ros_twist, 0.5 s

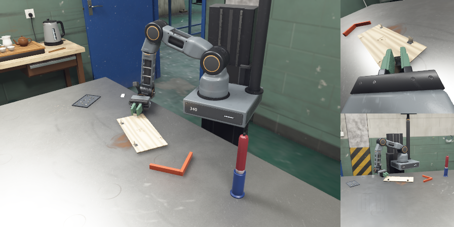R 262 -325 800, 96 25 -13, 25 -97 0, 18. Base. Camera 1324 462 1477, -77 -43 -47, -48 88 -2

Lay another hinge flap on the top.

twist: {linear: {x: 0.000, y: 0.000, z: 0.000}, angular: {x: 0.00, y: 0.00, z: 0.00}}
gripper: {position: 0.032}
cmd_vel: {linear: {x: 0.000, y: 0.000}, angular: {z: 0.000}}
